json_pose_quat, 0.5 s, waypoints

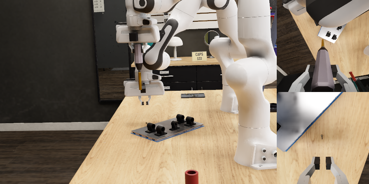R 515 -147 101, -2 22 -98, 100 5 -1, 12. L 514 18 387, -1 -1 -100, -95 30 1, 33. Camera 285 1829 600, 13 -97 -22, -99 -12 -5
{"right": {"position": [0.515, -0.147, 0.101], "rotation": [0.085, -0.684, -0.721, -0.071], "gripper": 0.012}, "left": {"position": [0.514, 0.018, 0.387], "rotation": [0.005, 0.591, -0.806, 0.001], "gripper": 0.033}}

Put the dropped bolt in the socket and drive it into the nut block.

{"right": {"position": [0.509, -0.126, 0.032], "rotation": [0.003, -0.669, -0.743, 0.002]}, "left": {"position": [0.518, 0.018, 0.389], "rotation": [0.002, 0.589, -0.808, 0.003], "gripper": 0.023}}
